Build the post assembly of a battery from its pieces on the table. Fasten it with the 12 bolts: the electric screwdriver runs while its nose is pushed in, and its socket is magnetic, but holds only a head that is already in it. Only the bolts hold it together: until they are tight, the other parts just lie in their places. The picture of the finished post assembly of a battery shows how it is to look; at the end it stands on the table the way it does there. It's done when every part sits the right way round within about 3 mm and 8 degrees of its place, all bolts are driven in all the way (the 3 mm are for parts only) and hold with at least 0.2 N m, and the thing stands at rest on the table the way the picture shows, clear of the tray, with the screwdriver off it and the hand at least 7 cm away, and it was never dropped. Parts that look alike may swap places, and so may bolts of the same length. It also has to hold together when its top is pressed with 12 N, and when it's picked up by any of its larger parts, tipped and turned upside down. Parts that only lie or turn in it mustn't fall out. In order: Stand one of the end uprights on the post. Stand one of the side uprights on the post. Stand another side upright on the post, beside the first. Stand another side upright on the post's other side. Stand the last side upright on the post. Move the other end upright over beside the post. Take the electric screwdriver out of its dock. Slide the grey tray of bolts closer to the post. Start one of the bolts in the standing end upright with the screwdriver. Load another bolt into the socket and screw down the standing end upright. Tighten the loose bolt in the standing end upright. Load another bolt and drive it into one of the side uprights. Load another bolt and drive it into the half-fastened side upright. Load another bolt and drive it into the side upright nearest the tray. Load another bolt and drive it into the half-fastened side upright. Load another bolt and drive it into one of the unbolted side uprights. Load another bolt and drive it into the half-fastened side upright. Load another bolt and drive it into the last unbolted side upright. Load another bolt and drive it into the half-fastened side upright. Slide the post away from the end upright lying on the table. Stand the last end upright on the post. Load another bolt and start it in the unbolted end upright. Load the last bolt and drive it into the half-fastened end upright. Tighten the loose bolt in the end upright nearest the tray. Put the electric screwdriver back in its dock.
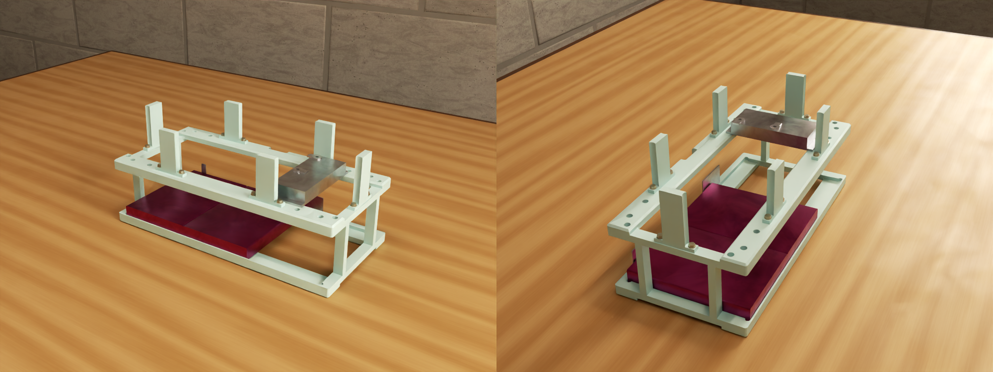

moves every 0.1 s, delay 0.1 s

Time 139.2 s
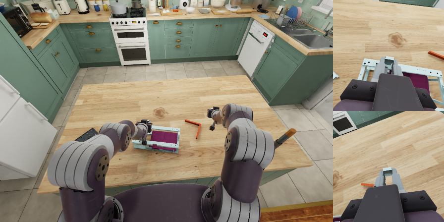C550 R581696411509564576599501488022e564604325 L469703389509564576599500489022e459608307

L500504500
L500504500
L500503499
hold
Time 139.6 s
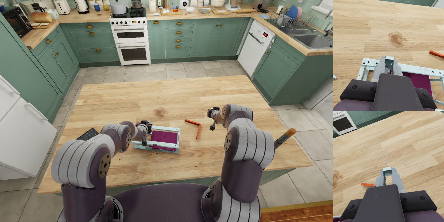C550 R581696411509564576599500488022e564604325 L469705390509564576599500488022e459609308

L499501499
L499501499
hold
L500500499
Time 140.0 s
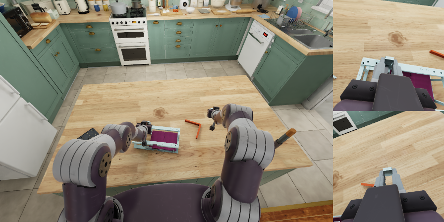C550 R581696411509564576599501488022e564604325 L469706390509564576599500488022e459610308

hold
L499500499
L499500499
L499500499
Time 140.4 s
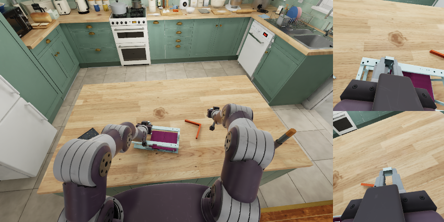C550 R581696411509564576599501488022e564604325 L469706390509564576599500488022e459611308

L499500499
hold
L499501499
hold
L499499499
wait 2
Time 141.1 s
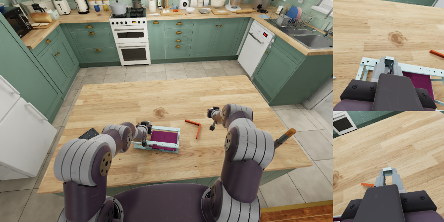C550 R581696411509564576599501488022e564604326 L469706390509564577599500488022e459611308

hold
hold
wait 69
L499499499500500500514
L499499499500500500511
